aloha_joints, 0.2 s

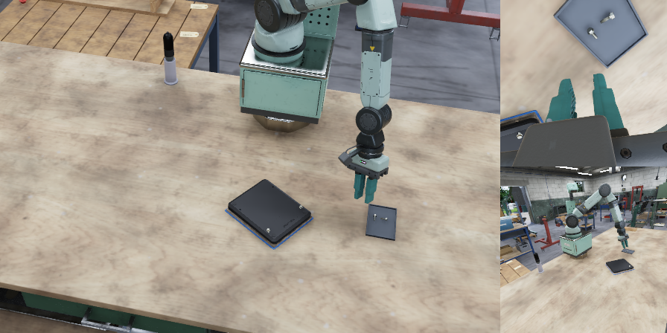R joints -50 50 -10 112 -25 5 -79, 393 279 84, 29 7 -95, 50 84 21, 22. Camera 1547 169 1249, -71 -12 -69, -20 98 3
[-0.864, 0.866, -0.170, 1.953, -0.433, 0.080, -1.378, 0.24]

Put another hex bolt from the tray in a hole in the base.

[-1.060, 0.897, -0.304, 1.950, -0.537, 0.065, -1.440, 0.24]
